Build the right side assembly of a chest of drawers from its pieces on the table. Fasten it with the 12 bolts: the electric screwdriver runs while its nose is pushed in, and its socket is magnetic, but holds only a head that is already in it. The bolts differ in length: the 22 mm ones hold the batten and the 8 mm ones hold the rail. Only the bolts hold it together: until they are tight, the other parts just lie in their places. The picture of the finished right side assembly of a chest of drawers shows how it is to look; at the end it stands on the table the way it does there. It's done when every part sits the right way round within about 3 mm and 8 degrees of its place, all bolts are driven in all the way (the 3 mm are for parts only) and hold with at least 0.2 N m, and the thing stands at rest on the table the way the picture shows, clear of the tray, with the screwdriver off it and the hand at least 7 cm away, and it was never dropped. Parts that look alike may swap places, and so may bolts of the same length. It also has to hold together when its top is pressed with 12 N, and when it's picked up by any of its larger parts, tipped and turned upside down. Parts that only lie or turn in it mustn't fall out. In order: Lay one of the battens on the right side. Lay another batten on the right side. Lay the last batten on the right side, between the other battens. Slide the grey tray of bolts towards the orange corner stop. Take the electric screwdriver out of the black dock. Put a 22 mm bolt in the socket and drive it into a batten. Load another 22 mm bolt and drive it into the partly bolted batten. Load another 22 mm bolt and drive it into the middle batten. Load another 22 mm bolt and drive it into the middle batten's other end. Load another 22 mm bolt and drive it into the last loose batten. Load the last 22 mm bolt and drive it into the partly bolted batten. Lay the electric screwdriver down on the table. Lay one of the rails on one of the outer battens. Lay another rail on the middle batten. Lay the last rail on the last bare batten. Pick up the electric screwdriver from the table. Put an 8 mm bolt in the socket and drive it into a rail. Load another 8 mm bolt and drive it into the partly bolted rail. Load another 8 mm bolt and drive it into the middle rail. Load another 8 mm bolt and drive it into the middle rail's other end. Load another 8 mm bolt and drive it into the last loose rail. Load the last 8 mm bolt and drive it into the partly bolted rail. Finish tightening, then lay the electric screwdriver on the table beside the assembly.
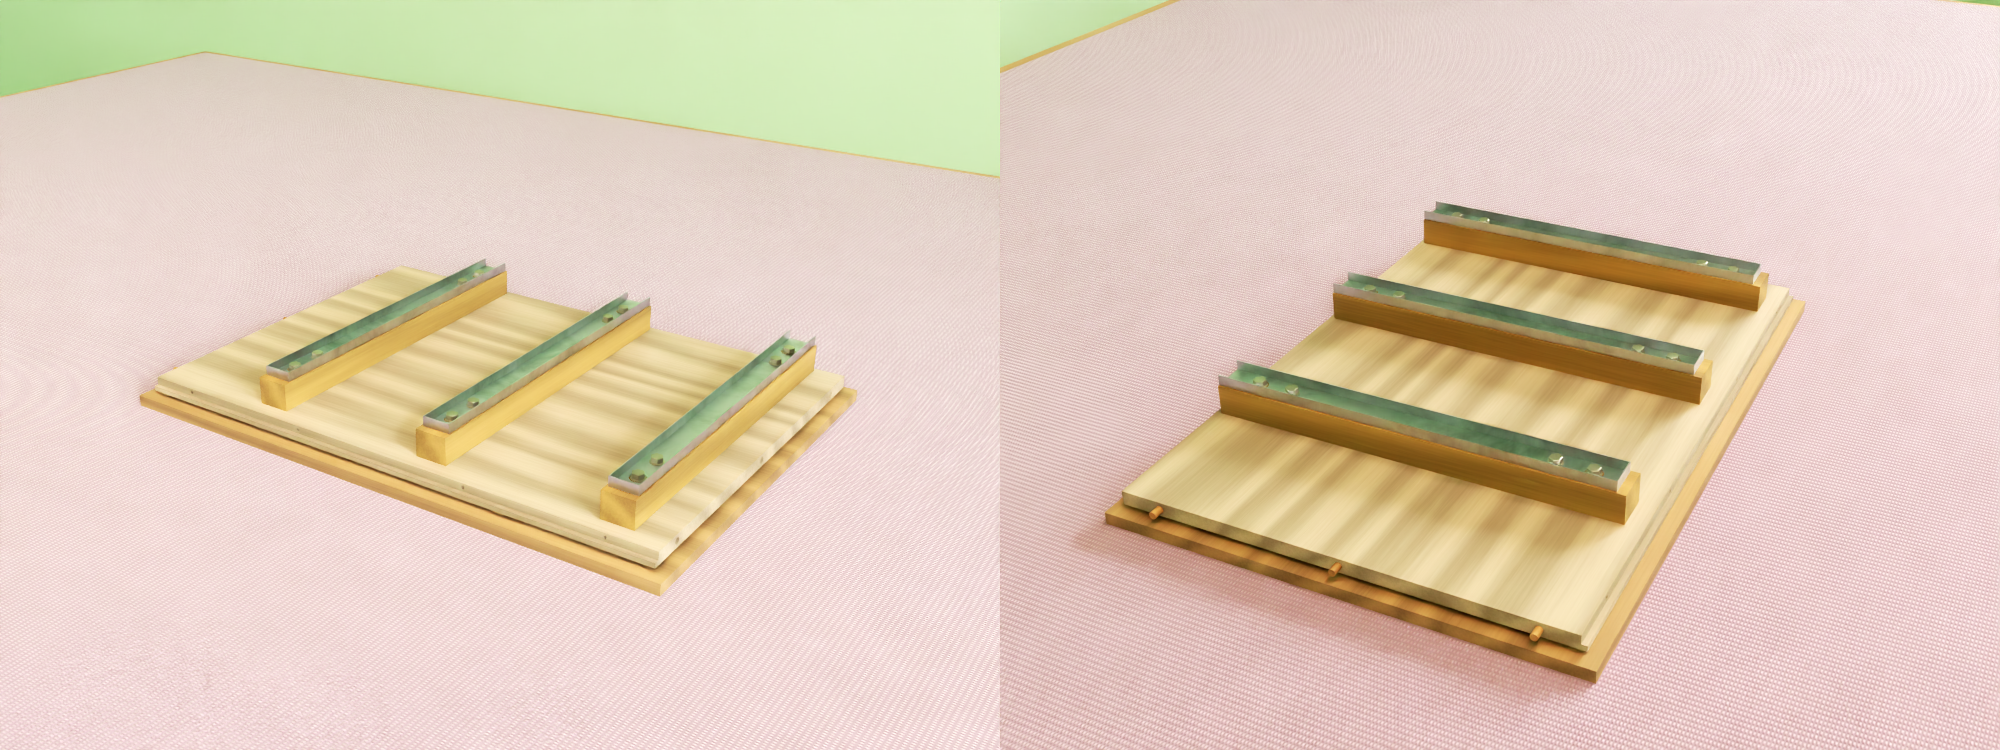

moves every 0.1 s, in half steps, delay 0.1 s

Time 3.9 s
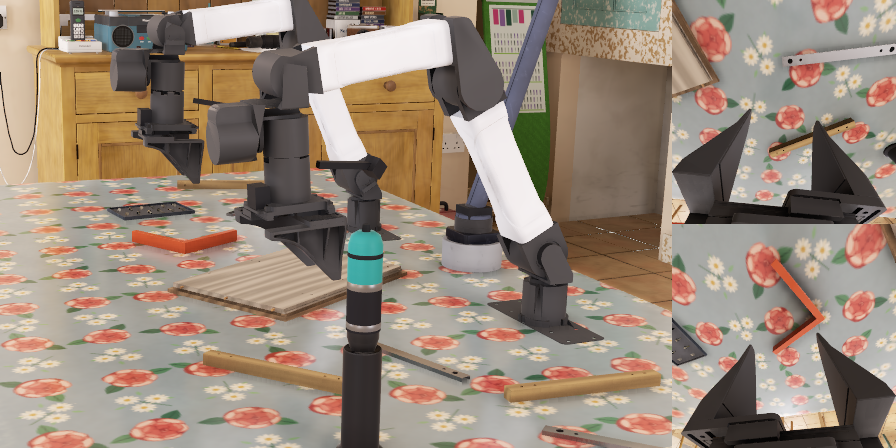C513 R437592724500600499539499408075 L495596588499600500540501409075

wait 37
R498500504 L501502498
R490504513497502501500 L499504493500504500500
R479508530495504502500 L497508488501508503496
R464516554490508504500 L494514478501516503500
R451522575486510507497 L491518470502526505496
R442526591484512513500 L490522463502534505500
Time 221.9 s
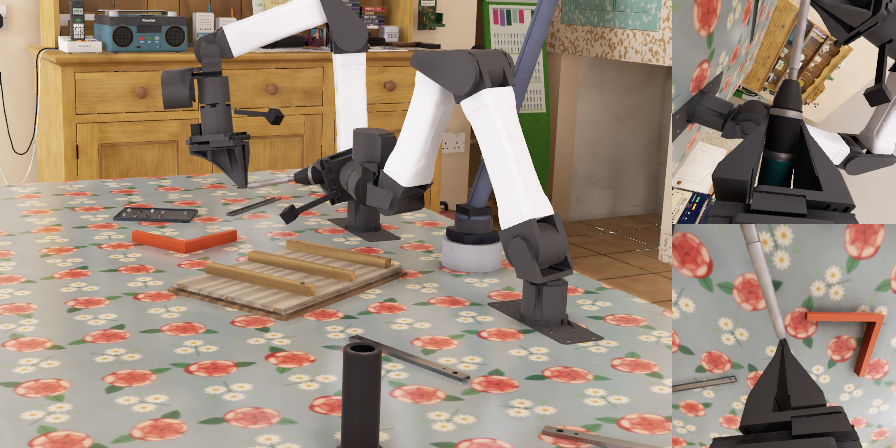C513 R460599740513598485459492409001 L496582730479490597477404485034

R536482483442510504500
R531484478440508507500
R529484478442506508500
R526484479449504507500
R526482479460500502500
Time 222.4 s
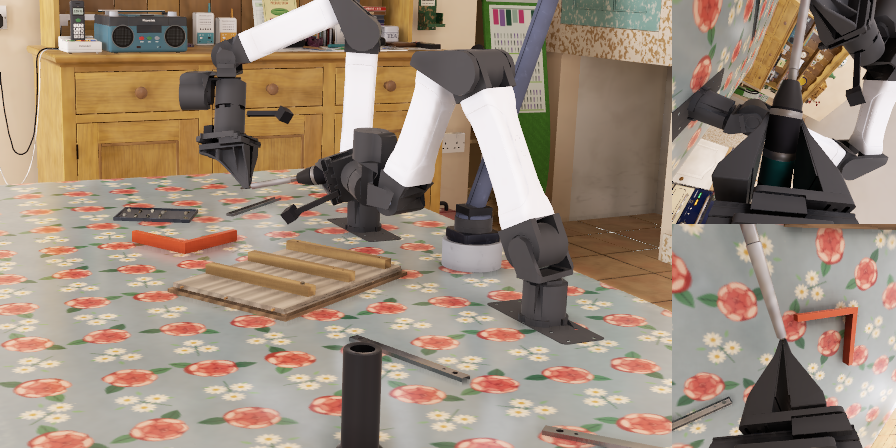C513 R461599740500591458454463419001 L497582731481490598476404486034

R528482479471498496500
R528482479
hold
hold
hold
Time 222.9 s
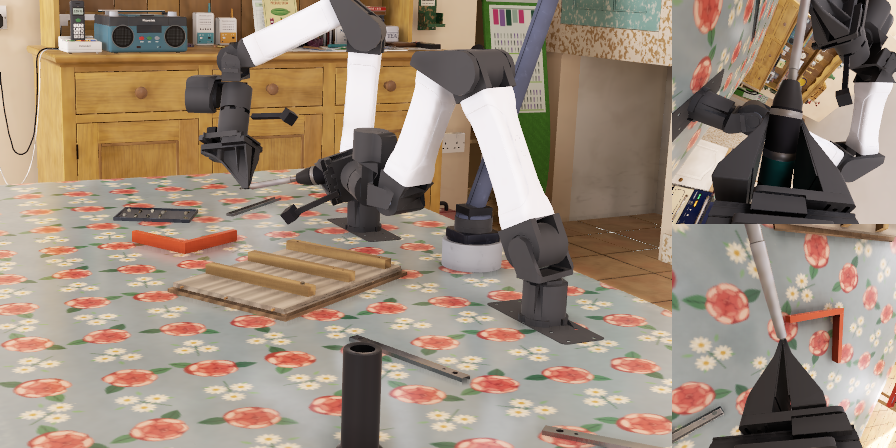C513 R460599740495586450456453423001 L497582731480490598477404485034

L475476487
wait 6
R533484484487500486500
R533484484476502490500
R533486484466506494500
R531486483452510499500
R527484483446512505500 L475474487
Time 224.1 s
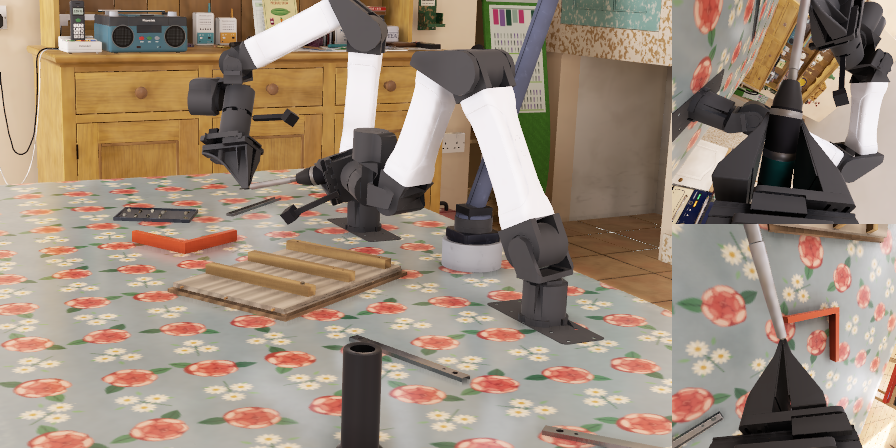C513 R460599740492583444455447428001 L497583731480490598476404486034

R521480481444510509500
R517478481448508510500
R514478482459504509500
hold
hold
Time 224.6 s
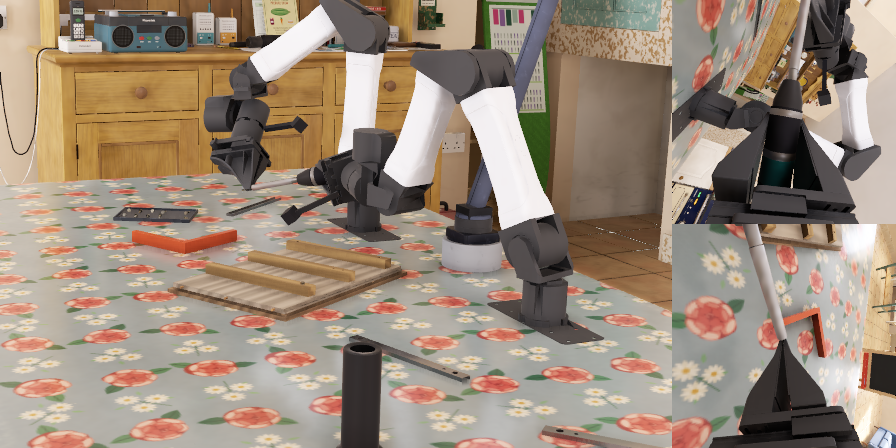C513 R460599740480566428456428446001 L497583731481490598476404486034

R517482481483498495500
hold
R520484484
hold
hold
hold
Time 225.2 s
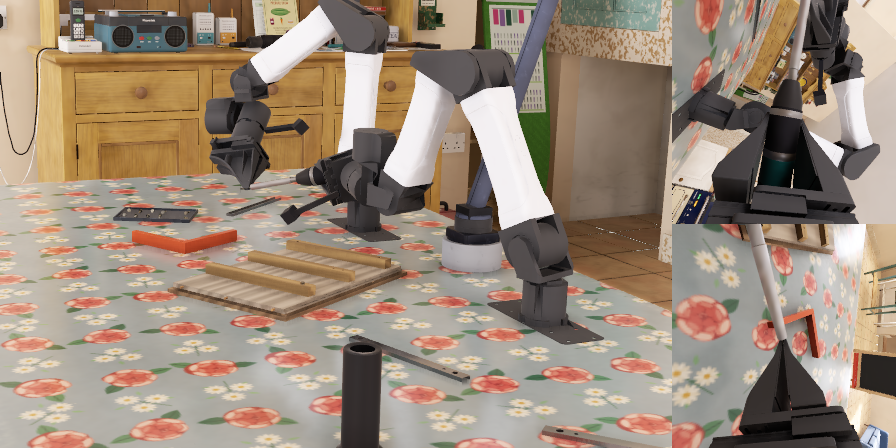C513 R460599740478563426459425448001 L497583731480490598476404486034

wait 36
R521486487489500489500 L477474488508486508500
R510492491493500495500 L488468493509492508500
R500496496497500501525 L497464497511498511500
R497498497 L499462497511500511500
R494498498499500502500 L501462498
hold
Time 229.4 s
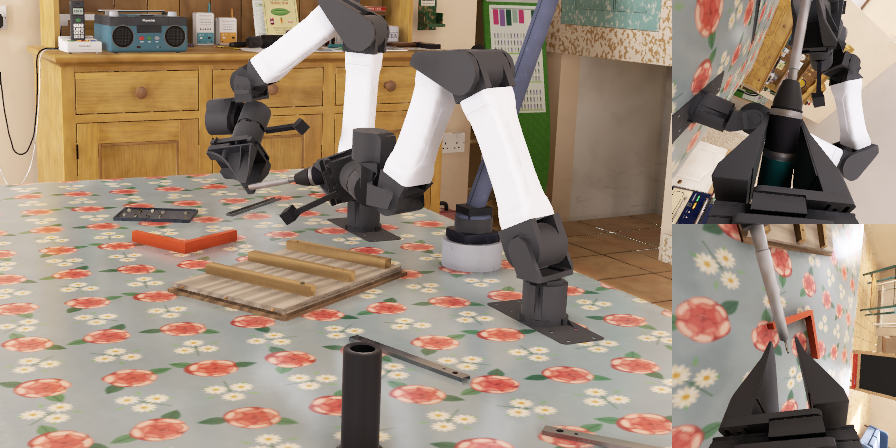C513 R460599739478563425459425448026 L496582730480490597477404485034

R496496500
R498496504 L499466497511500511500
R502494510500500500500 L495468496509498510500
R506492511501498498500 L493468495
R508490512503498497503
R509490508506496492500 L492462494509498508500
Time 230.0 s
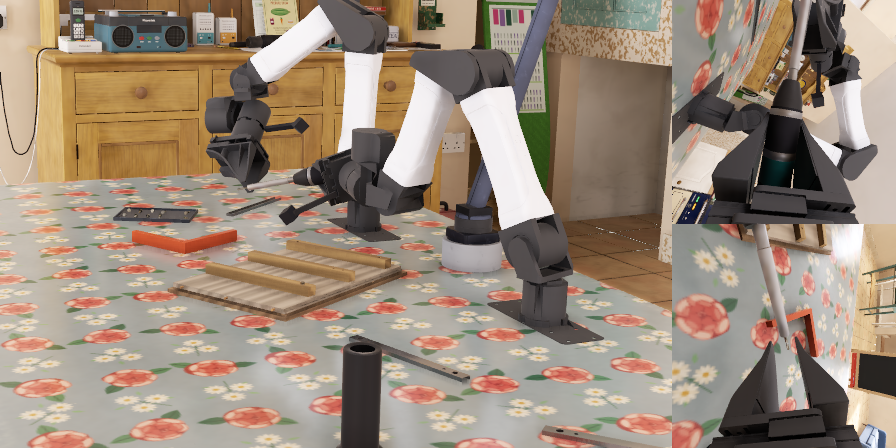C513 R459598741477563425460424449026 L496582730480490597476404485034

R509492504508496486497 L482454490513494505500
R505500493512494481500 L461444479513490499500
R501510483516496478500 L436432466515482491500
R494522467520498474500 L410422451518476484500
R489530459524500473495 L392418441519472476500
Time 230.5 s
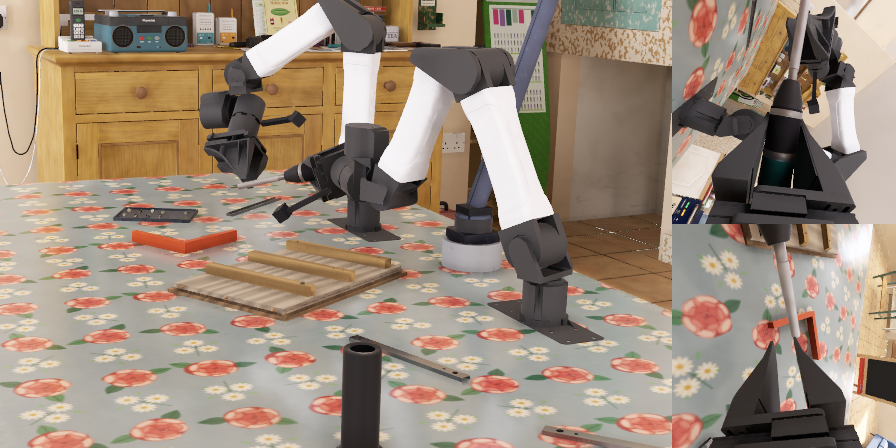C513 R460597739485567427458429443023 L490579727475489596473405483034

R480534450528504475500 L388420431520468469500
R474534448532508477500 L389422424519468467500
R470534442532512481500 L400420414521468466500
R470536437533516484496 L407422408521468466500
R469536430531520487500 L416424401522468464500
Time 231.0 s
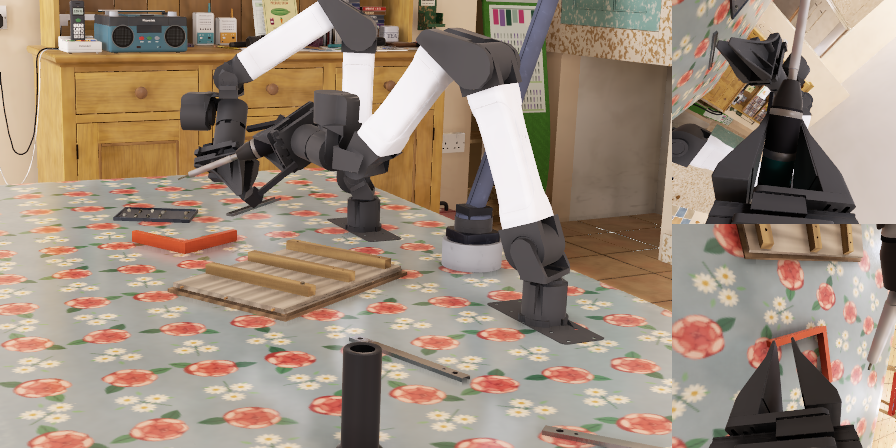C513 R459602728498578438451445433014 L469566714455488588461413468034

R468534428530522491497 L423426400524470464500
R464530426528524495500 L433434402522470464500
R463526423525526498500 L441442408519472460500
R465522418523526501500 L451452410516472457500
R470516413520528504500 L461458412513474453500
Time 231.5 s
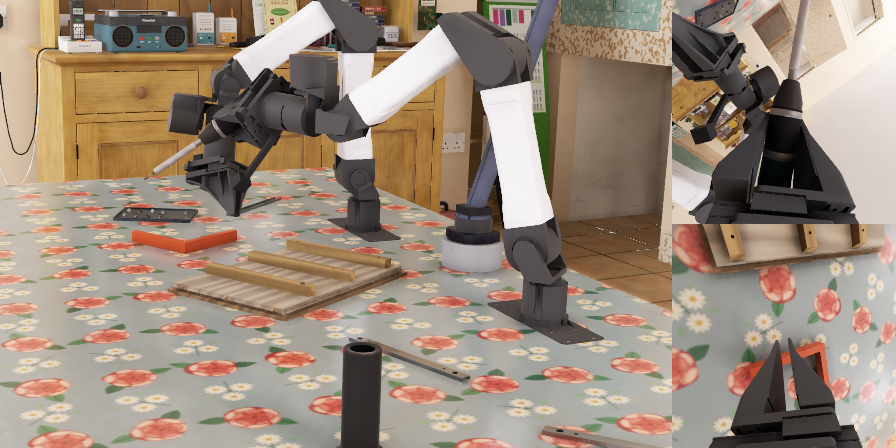C513 R456607713500587450444459428011 L455556696437492577451428452034

R474512413517528507500 L476470414511474453500
R478510414512530507496 L487476412510474450500
R481510416509530508500 L500480409511474448500
R484508415507530509500 L507478407513474449500
R487506412504530510500 L517480409515472450500
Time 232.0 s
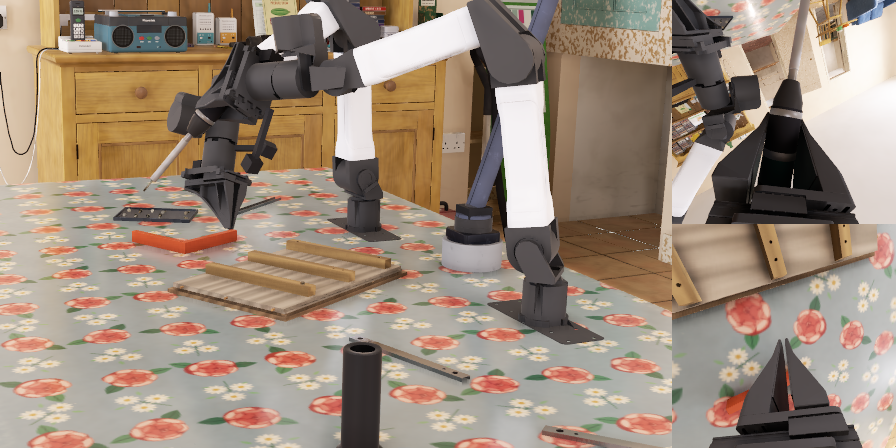C513 R456609697494591458438463430004 L450549679425508566442446440034

R490502411500530511500 L523486416515472450500
R493500410498530510500 L521504435517472451500
R495498409495528511495 L516520457519472450500
R497498414493528510500 L510536482519472450500
R502500423492526509500 L504540500520472452500
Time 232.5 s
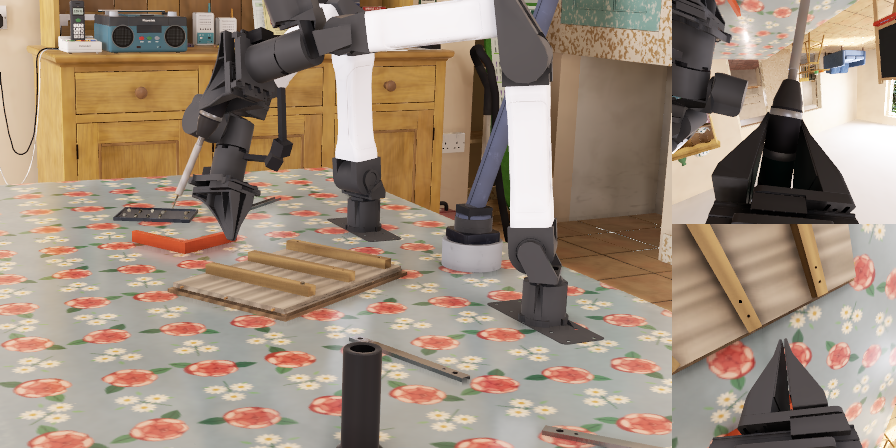C513 R458609680486590460433461437000 L452549666420526554440469427034

R501506437492524508500 L499544506521470455500
R500512450492522508500 L498544506520468458500
R498520464 L495542496519470465500
R495526476494514504500 L492540488515474474500
R490526483 L488526486514482488500
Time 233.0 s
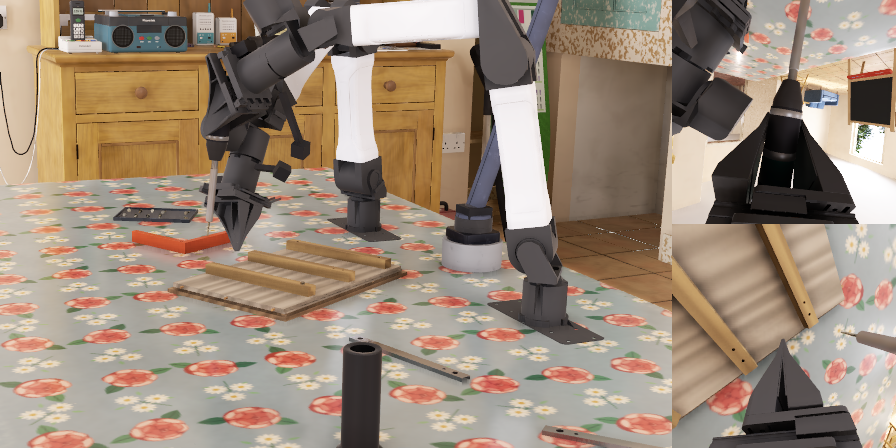C513 R461612671479589459429458444000 L453559666423544545446492416034

R488524488 L487510490510492502500
R487516490 L483498493
R488510493 L479486498
hold
L480468507
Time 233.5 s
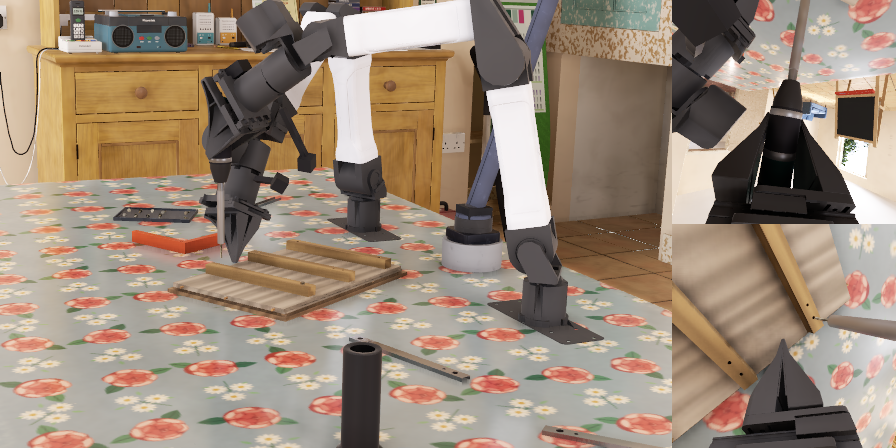C513 R461616669478588458427457447000 L453566663424550542451498413034

hold
hold
hold
hold
hold
hold
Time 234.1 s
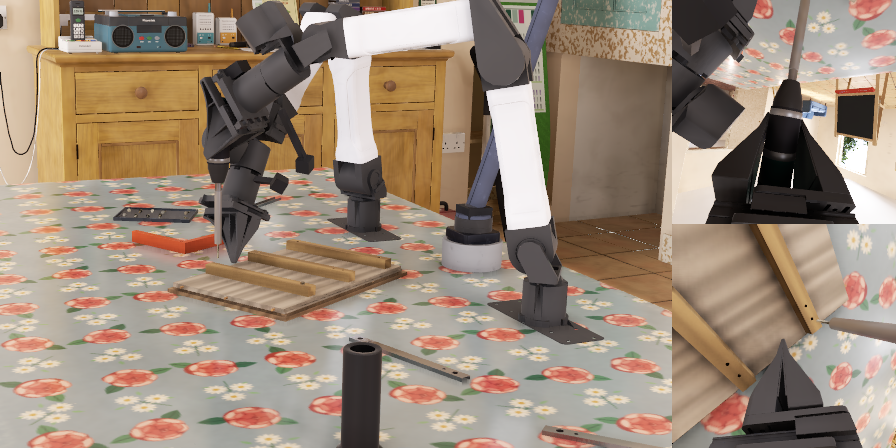C513 R460616669477588458428456447000 L453566663423549542451497413034

hold
hold
hold
hold
hold
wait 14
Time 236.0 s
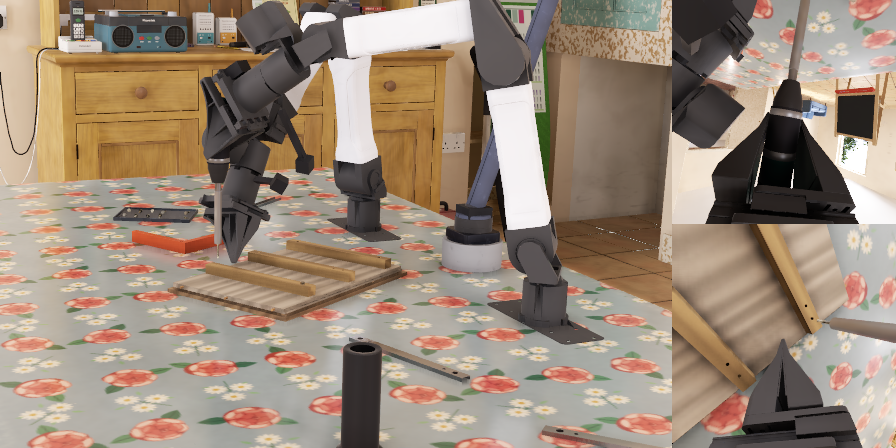C513 R460616669477588458428456447000 L453566663423549542451497413034

L484472506
L486476507
L484478506
L484478506
L484472506506502516500
L484470506
hold
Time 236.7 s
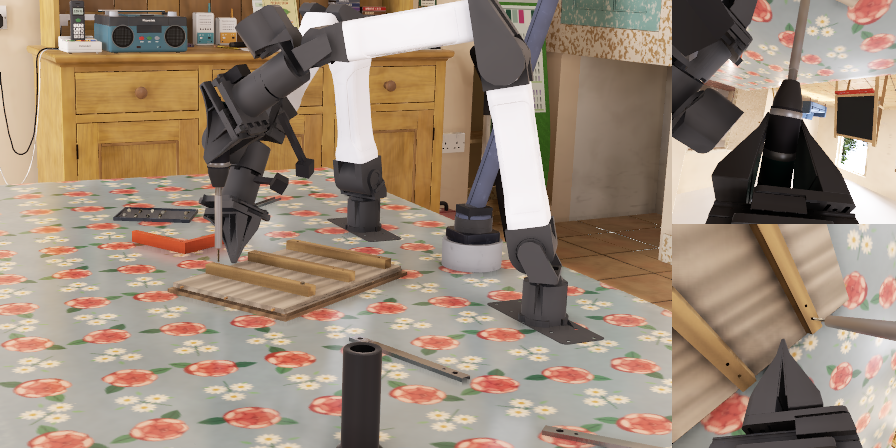C513 R460616669477588458428456447000 L453568663423549542451498413034

hold
hold
hold
hold
hold
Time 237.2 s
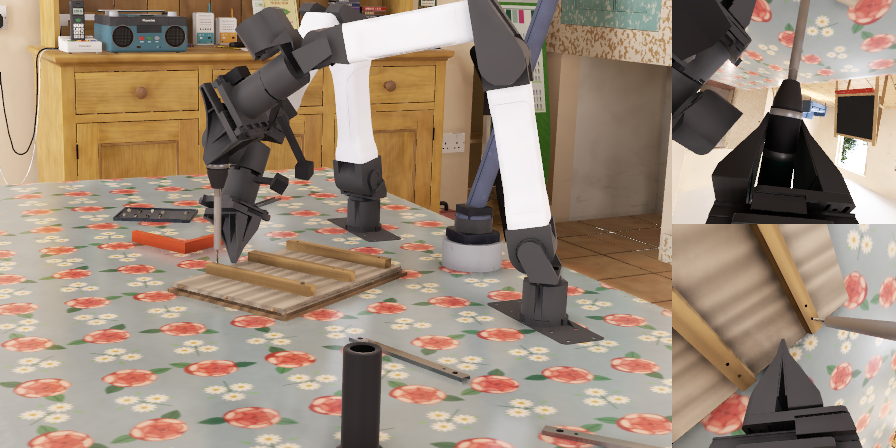C513 R460616669477588458428456447000 L453568663423549542451498413034

hold
hold
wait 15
L486468507
L486470507
L486472507
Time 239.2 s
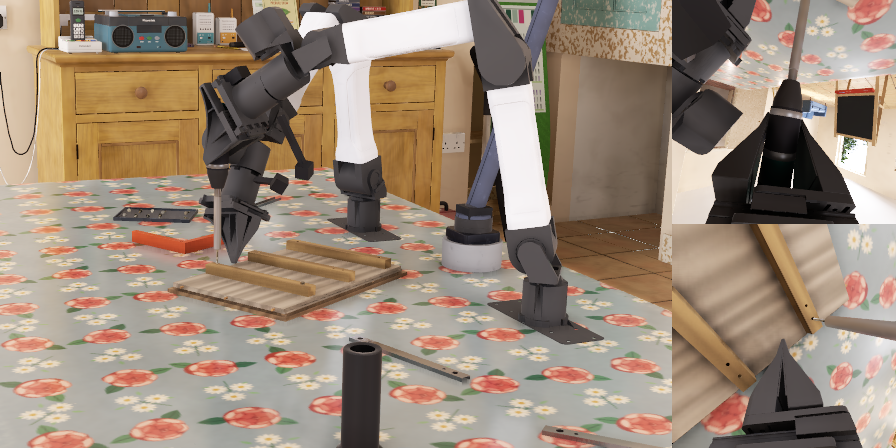C513 R460616669478588458427456447000 L453568663423549542451498413034

L486472507
L486472507
L486470507
L486470507
L486470507
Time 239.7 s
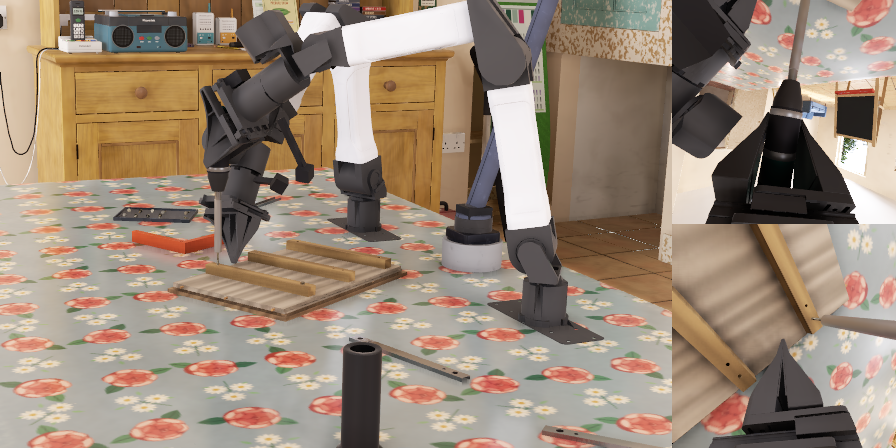C513 R460616669478588458427456447000 L453569663423549542451498413034

hold
hold
hold
hold
hold
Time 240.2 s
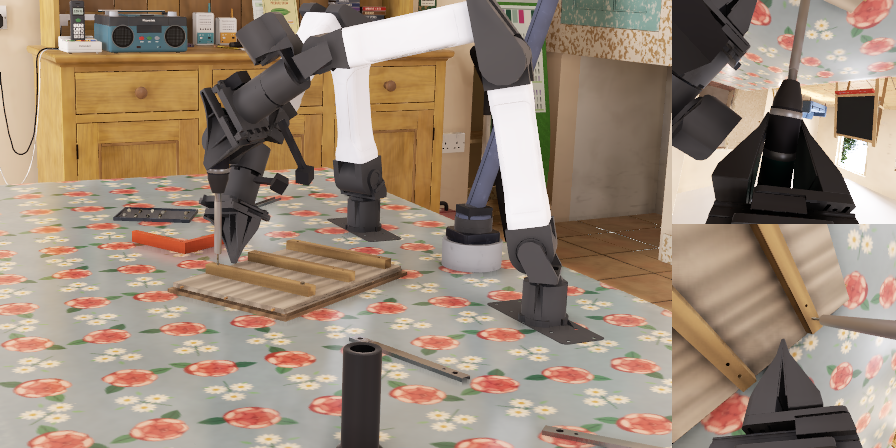C513 R460616669478588458427456447000 L453570663423549542451498413034

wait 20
R496502498 L486470507
R496504498 L486476507
L486480507
R496506500 L486484507
R498508504502502501500 L491494505503502508500
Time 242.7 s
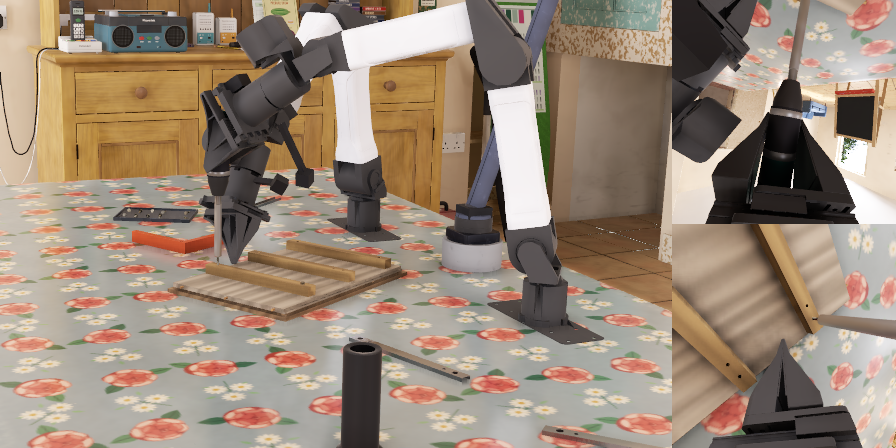C513 R460616669478588458428456447000 L453571663423548542451498413034

R501514509506502501500 L499508502502500501500
R503518514509502499500 L507522499499500493500
R506522518512502498500 L517536496497500486500
R505522519 L524546495494500482500
R505522519 L530554491493500480500
